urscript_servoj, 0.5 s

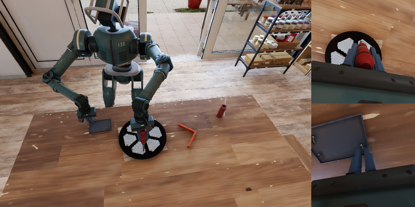R joints 60 34 -75 96 -114 90 45, 455 -140 31, 0 1 -100, 24 -97 -1, 9. L joints 105 23 -116 52 -77 72 -139, 667 238 217, 25 6 -97, 24 -97 0, 30. Torso joints 363. Base. Camera 1100 282 983, -66 1 -75, -2 100 4
servoj([1.0454, 0.6006, -1.3070, 1.6791, -1.9969, 1.5639, 0.7795]) # right
rq_move(233) # right
servoj([1.8273, 0.3962, -2.0160, 0.9002, -1.3406, 1.2588, -2.4330]) # left
rq_move(186) # left
set_torso([0.363])
set_base([0.000, 0.000, 0.0000])

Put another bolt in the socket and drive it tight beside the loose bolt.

servoj([1.0455, 0.5998, -1.3071, 1.6775, -1.9968, 1.5638, 0.7788]) # right
servoj([1.8207, 0.3982, -2.0144, 0.8969, -1.3413, 1.2528, -2.4447]) # left
rq_move(255) # left
